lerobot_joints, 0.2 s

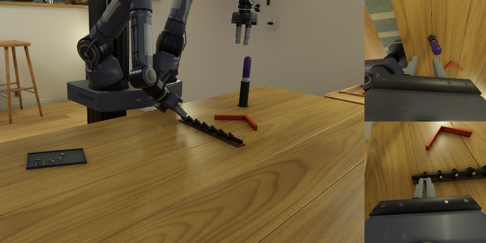R joints -21 51 -40 115 81 61 24, 428 -82 43, 11 75 -65, 99 -17 -2, 6. L joints -33 1 -41 98 -20 79 -105, 372 338 283, -1 -1 -100, 98 -18 -1, 38. Torso joints 456. Base. Camera 1264 -976 397, -65 70 -30, 72 69 5
{"right_j1.pos": -21.0, "right_j2.pos": 51.1, "right_j3.pos": -40.4, "right_j4.pos": 115.0, "right_j5.pos": 80.8, "right_j6.pos": 61.1, "right_j7.pos": 24.4, "right_grip.pos": 6, "left_j1.pos": -33.2, "left_j2.pos": 1.1, "left_j3.pos": -41.2, "left_j4.pos": 97.6, "left_j5.pos": -19.5, "left_j6.pos": 79.5, "left_j7.pos": -105.1, "left_grip.pos": 35, "t1.pos": 455.7, "forward.pos": 0.0, "left.pos": 0.0, "turn_left.pos": 0.0}

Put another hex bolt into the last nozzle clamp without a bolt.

{"right_j1.pos": -21.3, "right_j2.pos": 51.4, "right_j3.pos": -39.9, "right_j4.pos": 115.0, "right_j5.pos": 81.6, "right_j6.pos": 60.5, "right_j7.pos": 24.4, "right_grip.pos": 0, "left_j1.pos": -33.2, "left_j2.pos": 1.1, "left_j3.pos": -41.2, "left_j4.pos": 97.6, "left_j5.pos": -19.6, "left_j6.pos": 79.5, "left_j7.pos": -105.0, "left_grip.pos": 35, "t1.pos": 455.7, "forward.pos": 0.0, "left.pos": -0.1, "turn_left.pos": 0.0}
